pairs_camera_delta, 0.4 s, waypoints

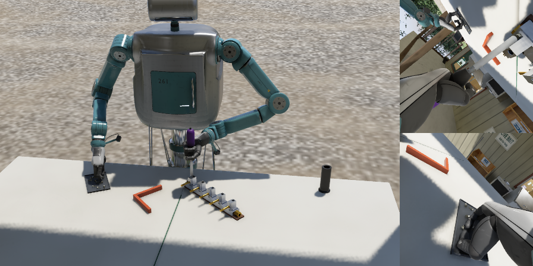R -435 199 2094, 2 92 39, -4 39 -92, 2, tips 18 35 106, 18 59 108, 7 44 74. L -35 95 1894, -5 53 -85, 100 6 -2, 0, tips 36 -63 103, 20 -36 69, 6 -37 67. Base. Camera 1841, -2 -90 -43

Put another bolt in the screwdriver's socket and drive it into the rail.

R: position x=+0 y=+0 z=+0 grip=+1 thumb thumb_x=+0 thumb_y=+0 thumb_z=+1 index index_x=+0 index_y=+0 index_z=+0 middle middle_x=+0 middle_y=+0 middle_z=+0 | L: position x=-1 y=+0 z=+1 rotation rx=+0.3 ry=+0.0 rz=+0.0 thumb thumb_x=-1 thumb_y=-2 thumb_z=-1 index index_x=+1 index_y=-8 index_z=-12 middle middle_x=+0 middle_y=-10 middle_z=-10
